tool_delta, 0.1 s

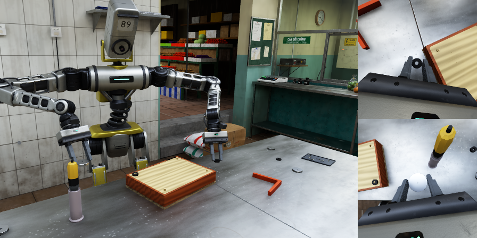R -348 412 973, 37 86 -34, -68 1 -73, 47. L 185 493 1213, 8 87 -49, -99 0 -15, 25. Base. Camera 587, 0 25 97, 100 -2 0

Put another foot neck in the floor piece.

R500500500500500500490 L515541504495500509475 B500500500
